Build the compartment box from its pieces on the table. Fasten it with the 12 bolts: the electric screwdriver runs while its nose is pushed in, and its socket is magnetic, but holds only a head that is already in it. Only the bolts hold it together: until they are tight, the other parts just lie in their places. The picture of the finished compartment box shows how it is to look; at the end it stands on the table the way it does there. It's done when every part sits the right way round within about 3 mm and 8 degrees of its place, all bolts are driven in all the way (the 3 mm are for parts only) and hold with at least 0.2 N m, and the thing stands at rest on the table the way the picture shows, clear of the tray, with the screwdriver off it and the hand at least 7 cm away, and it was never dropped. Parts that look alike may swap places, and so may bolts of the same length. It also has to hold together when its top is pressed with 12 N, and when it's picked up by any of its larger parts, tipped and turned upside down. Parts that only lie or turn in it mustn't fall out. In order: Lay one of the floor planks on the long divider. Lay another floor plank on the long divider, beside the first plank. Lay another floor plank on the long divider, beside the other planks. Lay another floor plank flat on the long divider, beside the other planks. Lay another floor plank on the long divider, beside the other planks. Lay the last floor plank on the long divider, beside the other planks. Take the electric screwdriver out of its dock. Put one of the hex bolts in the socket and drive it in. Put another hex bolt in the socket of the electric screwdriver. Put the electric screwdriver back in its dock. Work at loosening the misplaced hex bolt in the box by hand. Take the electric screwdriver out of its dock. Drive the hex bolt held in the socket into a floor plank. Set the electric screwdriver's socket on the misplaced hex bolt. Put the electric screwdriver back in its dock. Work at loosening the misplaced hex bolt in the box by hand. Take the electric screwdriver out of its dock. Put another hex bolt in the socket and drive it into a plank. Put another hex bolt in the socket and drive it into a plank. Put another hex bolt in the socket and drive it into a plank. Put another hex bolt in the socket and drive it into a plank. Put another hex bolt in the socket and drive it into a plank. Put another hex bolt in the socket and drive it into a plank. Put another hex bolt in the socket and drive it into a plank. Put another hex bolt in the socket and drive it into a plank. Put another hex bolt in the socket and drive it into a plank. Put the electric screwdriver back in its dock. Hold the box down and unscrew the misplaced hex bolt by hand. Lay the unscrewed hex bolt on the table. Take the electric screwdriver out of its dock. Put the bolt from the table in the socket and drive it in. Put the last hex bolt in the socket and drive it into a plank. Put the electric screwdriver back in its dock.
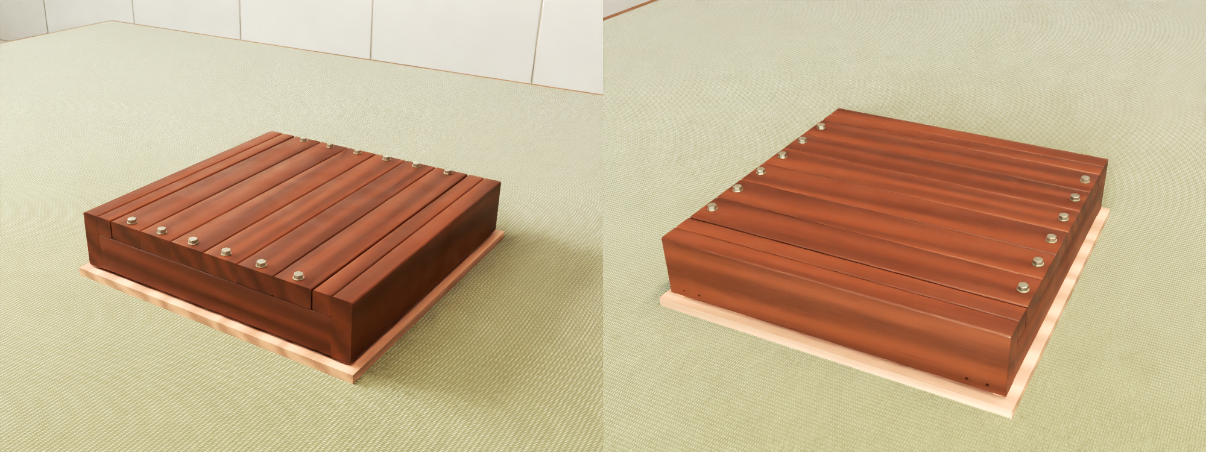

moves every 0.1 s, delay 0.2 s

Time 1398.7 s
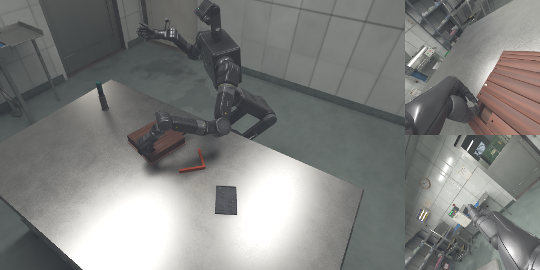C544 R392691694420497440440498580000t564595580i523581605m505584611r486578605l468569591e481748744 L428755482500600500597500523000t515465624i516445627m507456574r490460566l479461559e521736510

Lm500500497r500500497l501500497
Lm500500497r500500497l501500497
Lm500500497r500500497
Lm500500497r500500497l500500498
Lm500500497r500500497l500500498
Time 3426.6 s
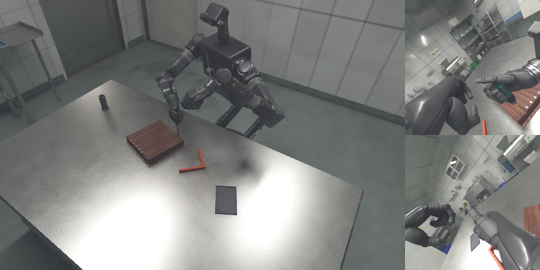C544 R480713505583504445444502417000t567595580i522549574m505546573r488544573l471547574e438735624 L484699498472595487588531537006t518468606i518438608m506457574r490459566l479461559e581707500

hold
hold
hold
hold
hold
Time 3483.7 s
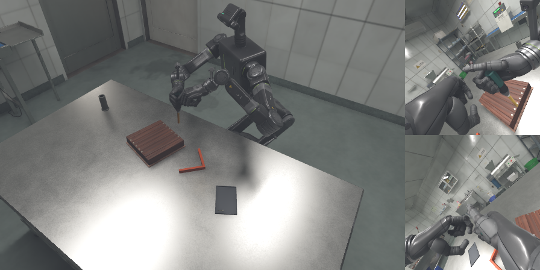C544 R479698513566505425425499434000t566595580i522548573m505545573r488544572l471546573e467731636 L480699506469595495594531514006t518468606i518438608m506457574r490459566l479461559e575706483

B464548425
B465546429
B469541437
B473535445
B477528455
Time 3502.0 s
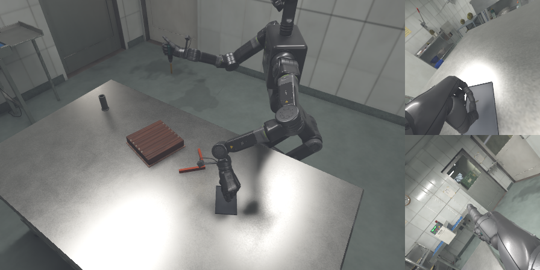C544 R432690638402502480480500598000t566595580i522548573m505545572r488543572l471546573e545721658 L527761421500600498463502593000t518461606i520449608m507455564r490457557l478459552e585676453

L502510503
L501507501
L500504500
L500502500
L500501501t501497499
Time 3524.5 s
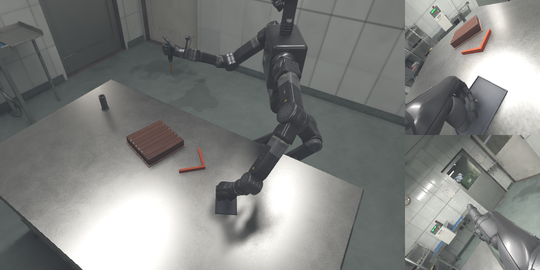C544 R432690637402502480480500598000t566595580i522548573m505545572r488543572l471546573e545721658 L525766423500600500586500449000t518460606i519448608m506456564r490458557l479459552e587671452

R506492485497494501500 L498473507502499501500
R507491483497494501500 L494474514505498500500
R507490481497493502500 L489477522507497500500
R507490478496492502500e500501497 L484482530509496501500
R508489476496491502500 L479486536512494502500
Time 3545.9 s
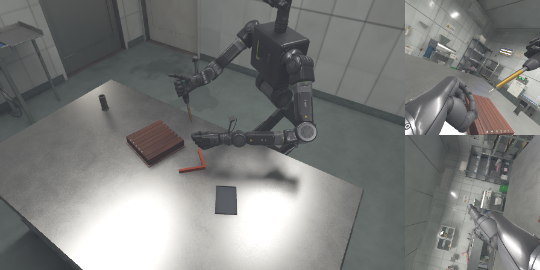C544 R481667497514458410403514478000t565595580i522547572m505545572r488543572l471546573e515714617 L491730486422528557563527573000t518459606i519449607m506456564r490458557l479459552e618717480

B506488585
B506488584
B506487585
B505487583
B505488582
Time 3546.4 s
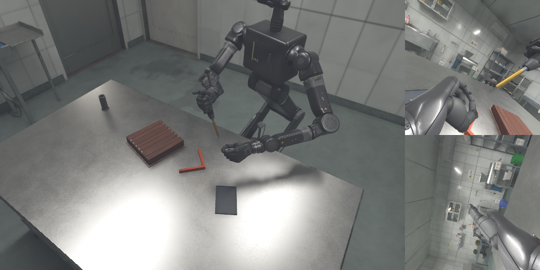C544 R512667469541458419415514450000t565595580i522547572m505545572r488543572l471546573e508714594 L525730462409528530537527589000t518459606i519449607m506456564r490458557l479459552e647717496

L500498502 B505489579
B505489575
B505489572
B505490568
B504491564
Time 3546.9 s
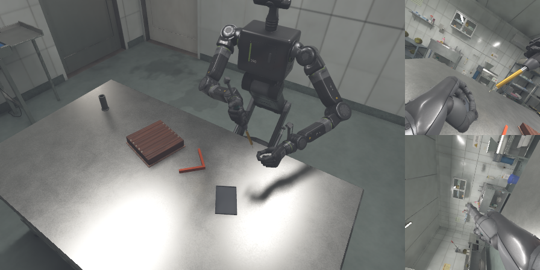C544 R548667454563458434433514427000t565595580i522547572m505545572r488543572l471546573e508714571 L563730451404528502510527596000t518459606i519449607m506456564r490458557l479459552e670717519

B504491557
B503492552
B503493546
B502494539
B502495532
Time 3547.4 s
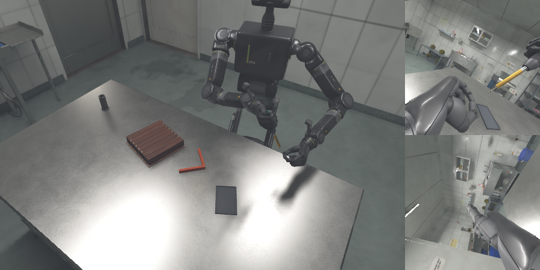C544 R577667449576458450451514414000t565595580i522547572m505545572r488543572l471546573e512714555 L591730450406528481488527596000t518459606i519449607m506456564r490458557l479459552e682717541

B502497524
B501498517
B500498510
hold
hold
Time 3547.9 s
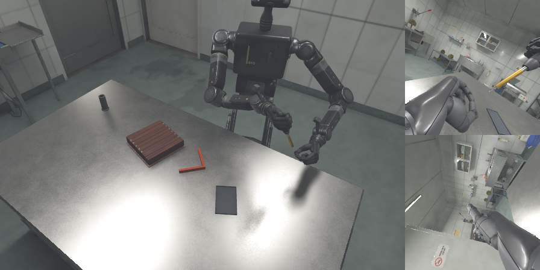C544 R590667449580458457459514410000t565595580i522547572m505545572r488543572l471546573e516714547 L604730451408528472479527594000t518459606i519449607m506456564r490458557l479459552e686717552

hold
hold
hold
hold
hold
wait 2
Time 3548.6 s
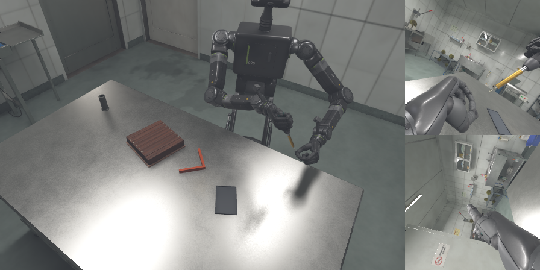C544 R590667450580458457459514410000t565595580i522547572m505545572r488543572l471546573e516714547 L605730451408528472479527594000t518459606i519449607m506456564r490458557l479459552e686717552

hold
hold
hold
hold
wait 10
R493499502500501501500 L501496503499500497500t500498499i500501500m500500501r500500501l500500501
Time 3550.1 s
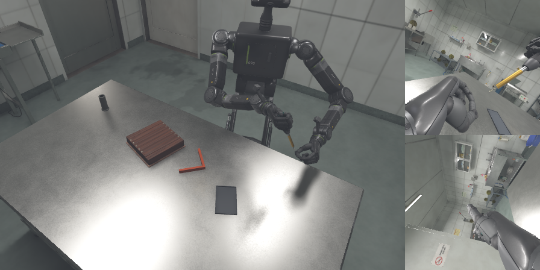C544 R590667450580458457459514410000t565595580i522547572m505545572r488543572l471546573e516714547 L605730451408528472479527594000t518459606i519449607m506456564r490458557l479459552e686717552

R482500504501503501500e492506505 L503492505499501493500t500503500i499496500m500500502r500500503l501502502
R470503506502505502500e488511511 L505487507498502489500t500507501i499491501m500501507r500501504l501502505
R462505508502507503500 L507484508498503486500t500508501i499490501m500501505r500501507l500501504
R458505508502508504500e484514516 L509483509497503484500l500500503
R454506508502508504500i500500497 L510482510497503483500m500500502r500501504l500500502
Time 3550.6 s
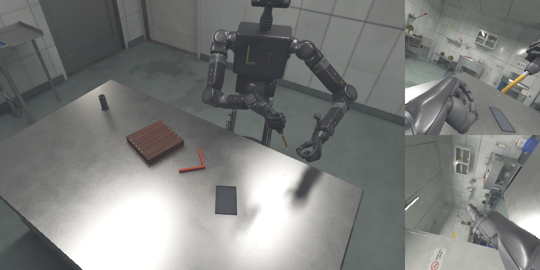C544 R582669451579461453455515412000t565595580i522547572m505545572r488543572l471546573e512716549 L606727453411537472484531594000t518464606i519443607m506456569r490459561l479461556e689713552

R453507508502508503500 L509482511497504482500m500500504l500500502
R453507508502509503500e472504516 L509482511497504482500l500500502
R453508508503509503500 L509482510497503482500
R453506508503508504500e483508517 L509482510497503482500
R453507508503508504500 L509482510497504481500
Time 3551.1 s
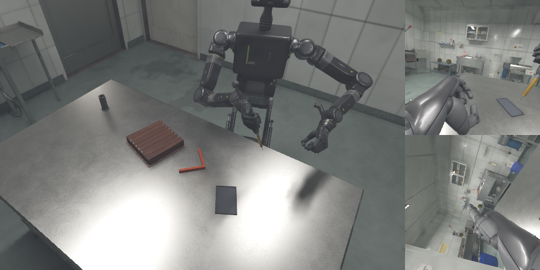C544 R558673453573468440441515421000t565595580i522547572m505545572r488543572l471546573e501722558 L612719458425561475500538593005t517467607i518438608m506457574r490460566l479461559e700693549

R454507508502509503500e489510518 L510482510498504481500
R454506507502509503500 L510483511498503482500
R453508506502508504500 L509484511497503482500
R452508507502508504500 L508483511497504482500
R453509508503509503500e479499518 L508482511497504482500
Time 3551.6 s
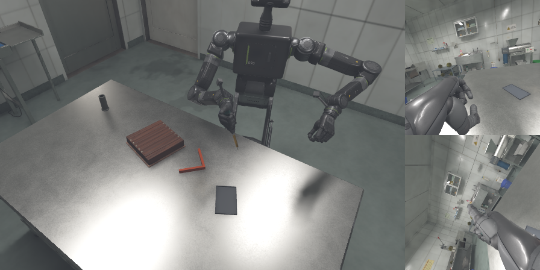C544 R534678456565475428429514431000t565595580i522547572m505545572r488543572l471546573e492725567 L618711462448581475517539591005t517468607i518438608m506457574r490460566l479461559e705678550

R453508508503509503500 L508483512497504482500
R453507506503509504500 L508483512497503483500
R452507505503508504500e481495515 L508485510498503484500
R452508505503508503500e481494515 L506487507498503486500
R451508505502509503500 L504489506498502489500
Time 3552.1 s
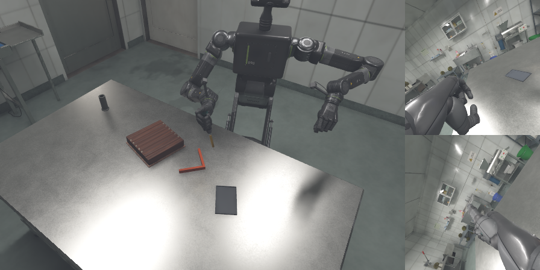C544 R511683458555482419419512443000t565595580i522547572m505545572r488543572l471546573e481725576 L623704467471592473533536587005t517468607i518438608m506457574r490460566l479461559e706672551

R452506505502509503500e484493513 L502492505499501492500
R452507505503509504500 L502495503499501495500
R452507506503509504500
R452510506503509504500e488494512 L500499501500500500500
R452509506503509504500
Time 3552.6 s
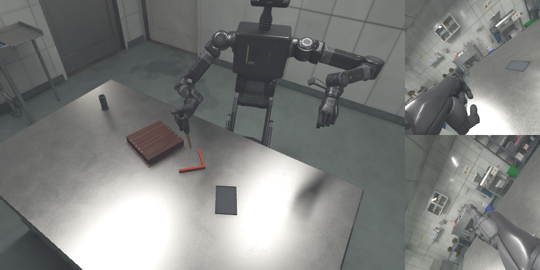C544 R486687460543488411411509456000t565595580i522547572m505545572r488543572l471546573e472722583 L626699470487595472542531585005t517468607i518438608m506457574r490460566l479461559e706671550

R452509504503509503500
R451508503503509503500e490493505 L500499501
R451508503503509504500
R451507505503509504500r500500497
R453508506503508503500
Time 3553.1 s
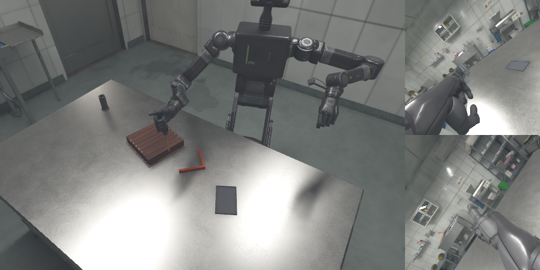C544 R458693461528495404404504472000t565595580i522546572m505545572r488543572l471546573e467719588 L626700470487595472542531585005t517468607i518438608m506457574r490460566l479461559e706671550

R454508506503508503500e494493501
R459510505503508503500
R467511503502506503500i500500497
R479513502501504502500
R488512502501503501500
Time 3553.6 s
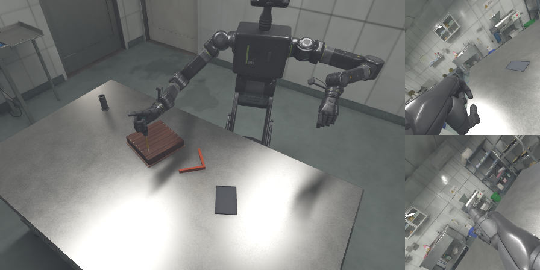C544 R435698463515501401401500485000t565595580i522546572m505545572r488543571l471546573e464716589 L626699470487595472542531585005t517468607i518438608m506457574r490460566l479461559e706671550

R496512502e503504501
R499508502
R501505501
hold
hold
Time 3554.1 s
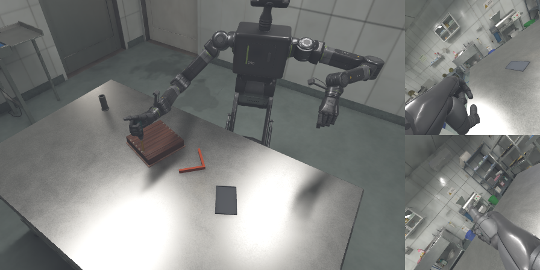C544 R429705464511502401401498489000t565596580i522546572m505545572r488543571l471546573e467718588 L626700470487595472542531585005t517468607i518438608m506457574r490460566l479461559e706671550

hold
hold
hold
hold
hold
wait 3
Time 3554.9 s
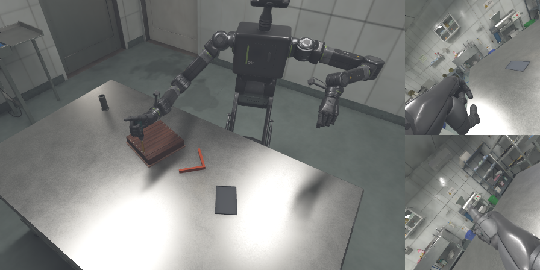C544 R429706464511502401401498489000t565596580i522546572m505545572r488543571l471546573e467719588 L626699470487595472542531585005t517468607i518438608m506457574r490460566l479461559e706671550

hold
hold
hold
hold
hold
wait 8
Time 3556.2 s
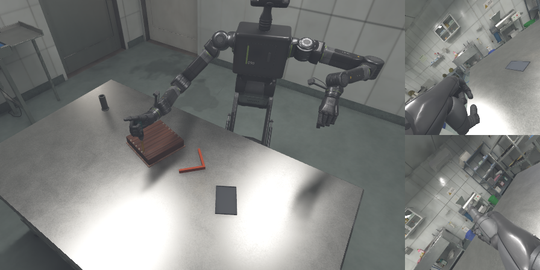C544 R429706464511502401401498489000t565596580i522546572m505545572r488543571l471546573e467719588 L626699470487595472542531585005t517468607i518438608m506457574r490460566l479461559e706671550

hold
hold
hold
hold
hold
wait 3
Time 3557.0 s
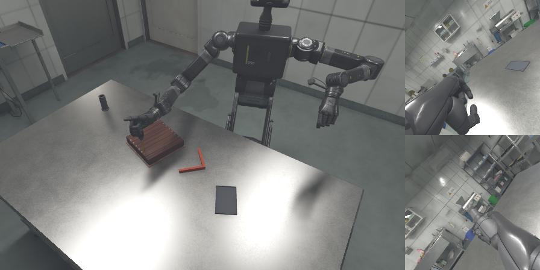C544 R429706464511502401401498489000t565596580i522546572m505545572r488543571l471546573e467719588 L626699470487595472542531585005t517468607i518438608m506457574r490460566l479461559e706671550

hold
hold
hold
hold
hold
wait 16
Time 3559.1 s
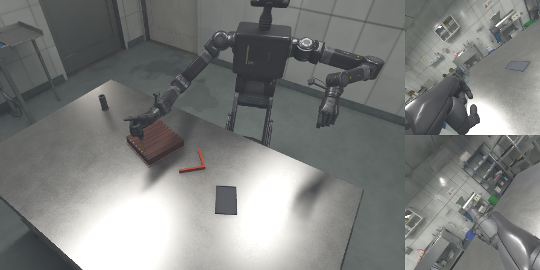C544 R429706464511502401401498489000t565596580i522546572m505545572r488543571l471546573e467719588 L626699470487595472542531585005t517468607i518438608m506457574r490460566l479461559e706671550

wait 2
R500499502
R501499503
R501500503
R501500502
hold
R500499501
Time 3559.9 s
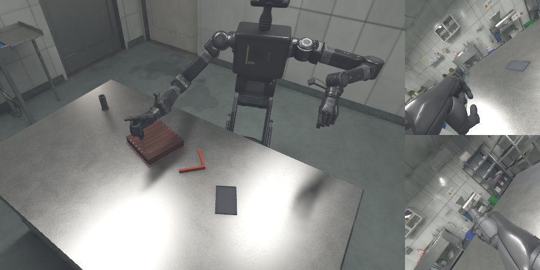C544 R429706464511502401401498489000t565596580i522546572m505545572r488543571l471546573e467719588 L626699470487595472542531585005t517468607i518438608m506457574r490460566l479461559e706671550

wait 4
R501498501
hold
hold
hold
R501499502
hold
R500499501
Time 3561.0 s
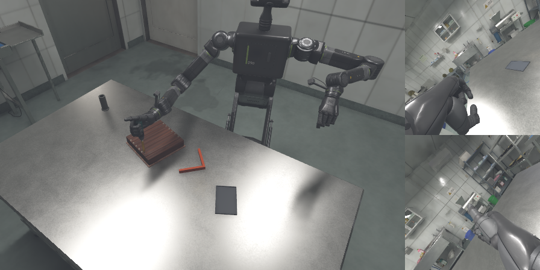C544 R429707464511502401401498489000t565596580i522546572m505545572r488543571l471546573e467719589 L626699470487595472542531585005t517468607i518438608m506457574r490460566l479461559e706671550

hold
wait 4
R501498500
hold
hold
hold
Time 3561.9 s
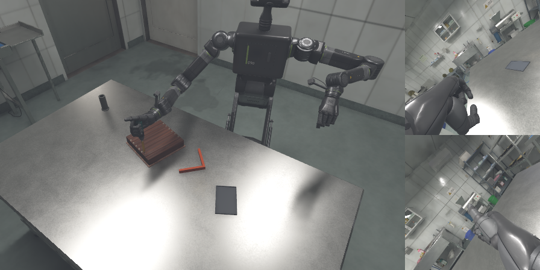C544 R429707464511502401401498489000t565596580i522546572m505545572r488543571l471546573e467720589 L626699470487595472542531585005t517468607i518438608m506457574r490460566l479461559e706671550

hold
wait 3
R500500501
R500502501
R500502501
hold
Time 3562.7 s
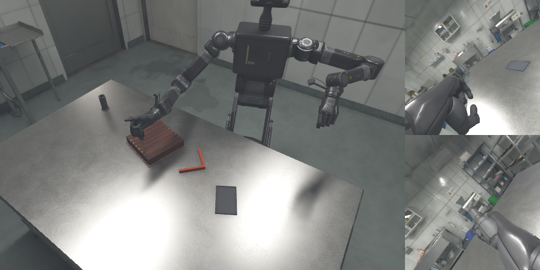C544 R429707464511502401401498489000t565596580i522546572m505545572r488543571l471546573e468720588 L626699470487595472542531585005t517468607i518438608m506457574r490460566l479461559e706671550

hold
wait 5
R501500501
R501502501
R500502501
hold
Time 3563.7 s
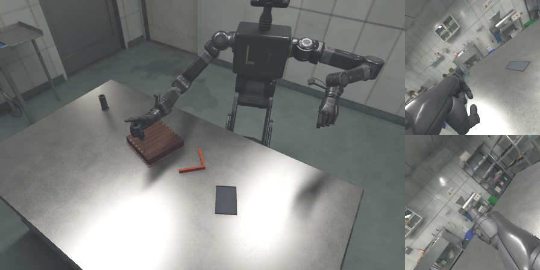C544 R429708464511502401401498489000t565596580i522546572m505545572r488543571l471546573e468720588 L626699470487595472542531585005t517468607i518438608m506457574r490460566l479461559e706671550

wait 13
R500500501
R500501501
R500502501
R500502501
R501502501
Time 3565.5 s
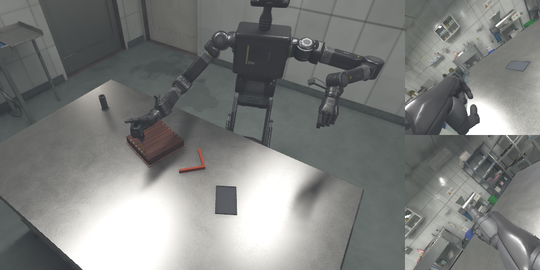C544 R429709464511502401401498489000t565596580i522546572m505545572r488543571l471546573e469721588 L626699470487595472542531585005t517468607i518438608m506457574r490460566l479461559e706671550

hold
hold
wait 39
R500499501
R500501501
R501502501
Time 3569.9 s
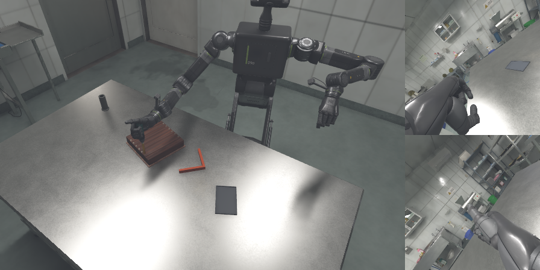C544 R429710464511502401401498489000t565596580i522546572m505545572r488543571l471546573e470722588 L626699470487595472542531585005t517468607i518438608m506457574r490460566l479461559e706671550

hold
hold
hold
hold
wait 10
R500500500
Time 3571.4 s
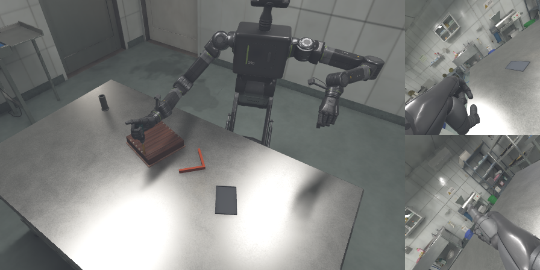C544 R429711464511502401401498489000t565596580i522546572m505545572r488543571l471546573e470722588 L626699470487595472542531585005t517468607i518438608m506457574r490460566l479461559e706671550

R500503500
R500505500
R500506500
R499506500
R499506500
R499506500
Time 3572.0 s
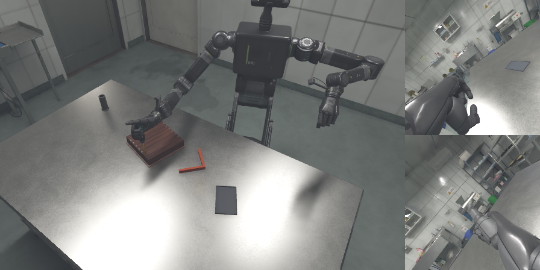C544 R430712464511502401401498489000t565595580i522546572m505545572r488543571l471546573e471722588 L626699470487595472542531585005t517468607i518438608m506457574r490460566l479461559e706671550

hold
hold
hold
hold
R499505501e519513493
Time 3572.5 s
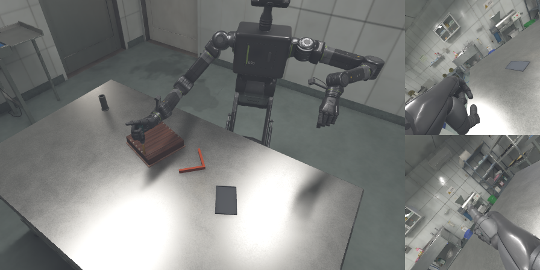C544 R430712464511503401401498489000t565595580i522546572m505545572r488543571l471546573e471722587 L626699470487595472542531585005t517468607i518438608m506457574r490460566l479461559e706671550

R499506501
R500507501
R499506500
R499507500
hold
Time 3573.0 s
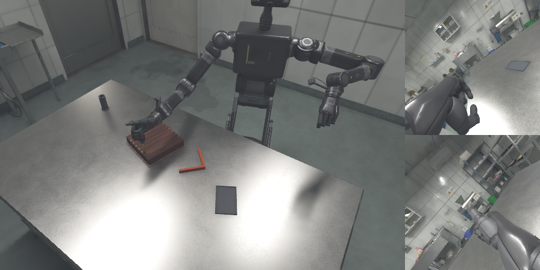C544 R430713464511503401401498489000t565595580i522546572m505545572r488543571l471546573e475725586 L626699470487595472542531585005t517468607i518438608m506457574r490460566l479461559e706671550

R499507501
R499508501
hold
hold
hold
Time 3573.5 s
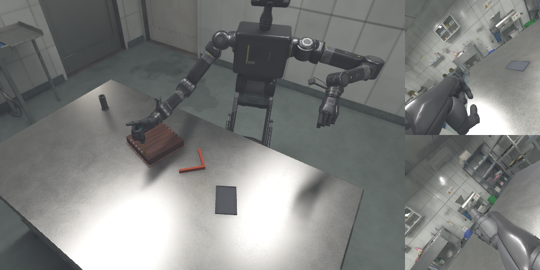C544 R430713464511503401401497489000t565595580i522546572m505545572r488543571l471546573e475725586 L626699470487595472542531585005t517468607i518438608m506457574r490460566l479461559e706671550

R498508500
hold
hold
hold
R498508501
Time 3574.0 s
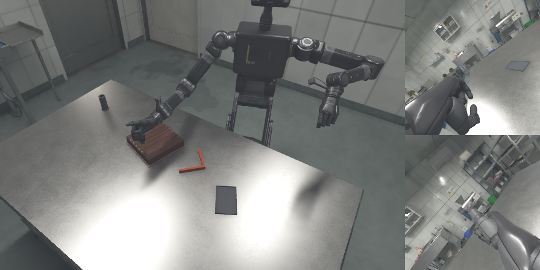C544 R430713464511503401401497489000t566595580i522546572m505545572r488543571l471546573e475725586 L626699470487595472542531585005t517468607i518438608m506457574r490460566l479461559e706671550

hold
hold
hold
R499508501
hold
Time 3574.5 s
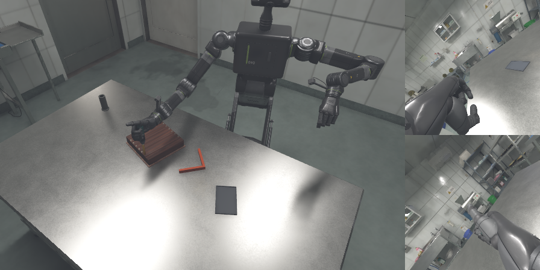C544 R430713464511503401401497489000t566595580i522546572m505545572r488543571l471546573e475725586 L626699470487595472542531585005t517468607i518438608m506457574r490460566l479461559e706671550

hold
R498508500
R498509500
hold
hold
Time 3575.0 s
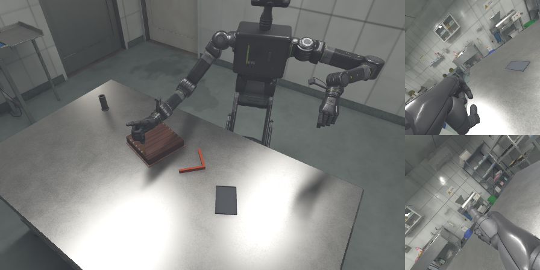C544 R430714464511503401401497489000t566595580i522546572m505545572r488543571l471546573e475725586 L626699470487595472542531585005t517468607i518438608m506457574r490460566l479461559e706671550

hold
hold
hold
hold
Ri500500497m500500496r500500497
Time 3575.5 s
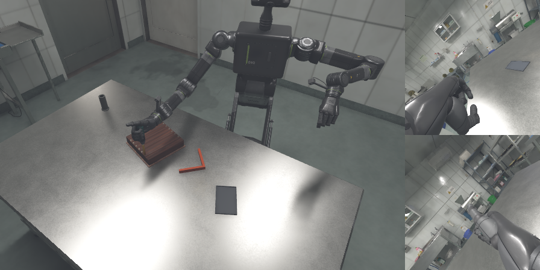C544 R430714464511504401401497489000t566595580i522546572m505545572r488543571l471546573e475725586 L626699470487595472542531585005t517468607i518438608m506457574r490460566l479461559e706671550

hold
R498508501
hold
Rr500500496l500500498
R498508501i501501496
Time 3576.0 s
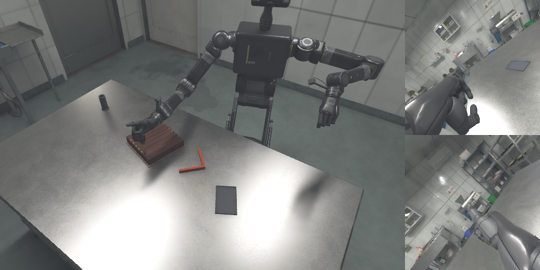C544 R430714464512503401401498488000t567594580i522545572m505544572r488542572l471545573e475725586 L626699470487595472542531585005t517468607i518438608m506457574r490460566l479461559e706671550

hold
R498509501
hold
Ri500501496l500500499
hold
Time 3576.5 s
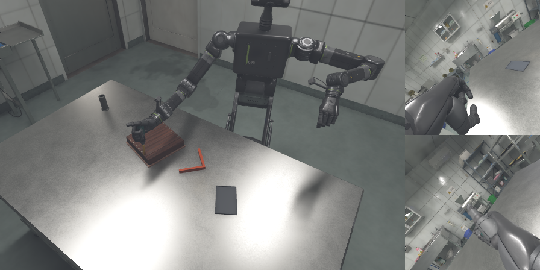C544 R430714464511503401401498489000t567594580i522545572m505543572r489541571l471545573e475725586 L626699470487595472542531585005t517468607i518438608m506457574r490460566l479461559e706671550

hold
hold
hold
hold
hold
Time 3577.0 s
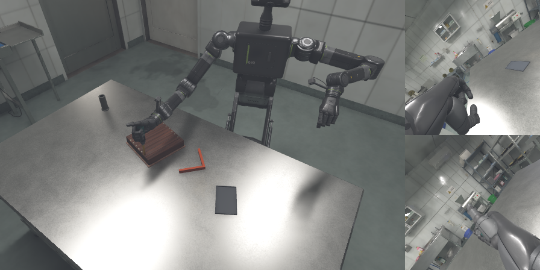C544 R430714464512503401401498488000t567594580i522544572m505543572r489541571l471545573e475725586 L626699470487595472542531585005t517468607i518438608m506457574r490460566l479461559e706671550

hold
hold
Rr500501496l500500498
hold
hold
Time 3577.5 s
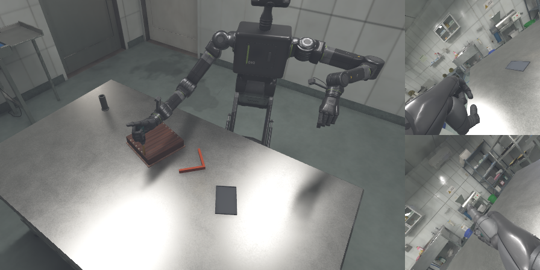C544 R430714464512503401401498488000t567594580i522545572m505543572r489541571l471545573e475725586 L626699470487595472542531585005t517468607i518438608m506457574r490460566l479461559e706671550

R498509501
hold
hold
hold
hold
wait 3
